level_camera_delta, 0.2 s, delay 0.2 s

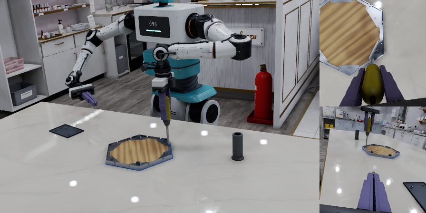R -380 639 1912, 57 23 -79, -81 0 -58, 2. L -15 579 1514, 1 100 -1, 37 1 93, 34. Base. Camera 721, -2 34 94, 100 7 0

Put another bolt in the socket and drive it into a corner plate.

R500500500500500500498 L500508501501500501490 B500500500
